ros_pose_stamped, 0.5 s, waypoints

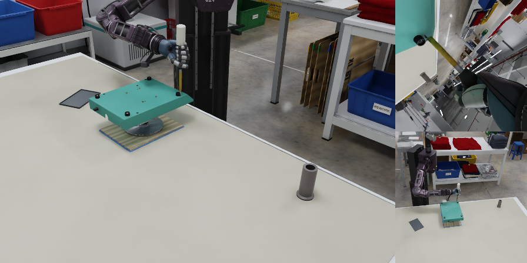R 532 -233 261, 100 8 -6, -9 98 -16, 0, tips 29 54 86, 17 32 57, 4 30 57, -8 27 53, -19 26 51. Base. Camera 1664 -489 705, -83 22 -51, 25 97 1
pose: {position: {x: 0.5324, y: -0.2332, z: 0.2610}, orientation: {x: -0.087, y: 0.722, z: -0.027, w: 0.686}}
gripper: {position: 0.0000}
thumb: {thumb_x: 0.0291, thumb_y: 0.0541, thumb_z: 0.0860}
index: {index_x: 0.0168, index_y: 0.0317, index_z: 0.0565}
middle: {middle_x: 0.0042, middle_y: 0.0304, middle_z: 0.0566}
ring: {ring_x: -0.0075, ring_y: 0.0274, ring_z: 0.0533}
little: {little_x: -0.0185, little_y: 0.0264, little_z: 0.0507}
base: {forward: 0.0000, left: 0.0000, turn_left: 0.000}

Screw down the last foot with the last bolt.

pose: {position: {x: 0.5316, y: -0.2319, z: 0.2646}, orientation: {x: -0.088, y: 0.719, z: -0.027, w: 0.689}}
thumb: {thumb_x: 0.0288, thumb_y: 0.0562, thumb_z: 0.0853}
index: {index_x: 0.0168, index_y: 0.0386, index_z: 0.0484}
middle: {middle_x: 0.0045, middle_y: 0.0403, middle_z: 0.0505}
ring: {ring_x: -0.0087, ring_y: 0.0379, ring_z: 0.0458}
little: {little_x: -0.0190, little_y: 0.0354, little_z: 0.0397}
base: {forward: -0.0001, left: 0.0000, turn_left: 0.000}
